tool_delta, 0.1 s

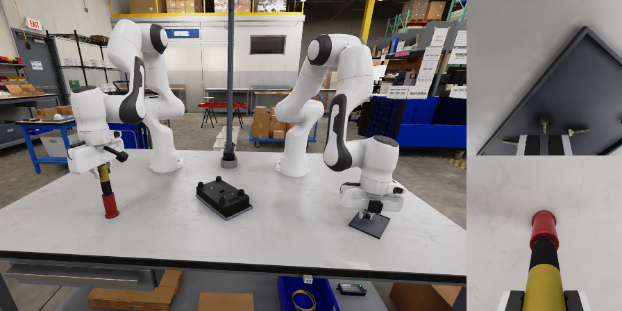R -455 312 686, 0 100 -1, -23 -1 -97, 30. L 479 461 651, 0 100 1, 99 0 -14, 6. Camera 487, 0 34 94, 100 -1 0

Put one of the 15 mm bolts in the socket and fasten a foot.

R500499499501500500471 L499499507500500500502
